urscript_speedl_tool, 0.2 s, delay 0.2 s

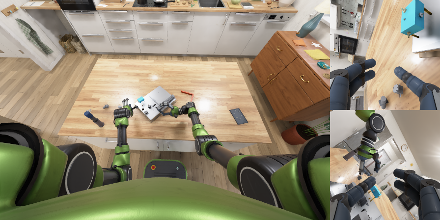R -33 725 436, -95 -30 12, 32 -83 45, 32, tips 0 -25 145, 12 24 147, -12 23 147. L -302 755 502, -24 36 90, 30 91 -29, 34, tips 0 26 145, 12 -25 146, -12 -25 146. Base. Camera 876, 0 87 50, 100 0 0

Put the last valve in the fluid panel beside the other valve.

speedl(in_tool([0.000, 0.000, 0.000, 0.00, 0.00, 0.00]), a=5) # right
rq_move(191) # right
set_thumb([0.000, 0.000, 0.000]) # right
set_index([0.000, 0.000, 0.000]) # right
set_middle([0.000, 0.000, 0.000]) # right
speedl(in_tool([-0.030, -0.024, 0.039, -0.07, -0.76, -0.95]), a=5) # left
rq_move(186) # left
set_thumb([0.000, 0.000, 0.000]) # left
set_index([0.000, 0.000, 0.000]) # left
set_middle([0.000, 0.000, 0.000]) # left
set_base([0.000, 0.000, 0.00])
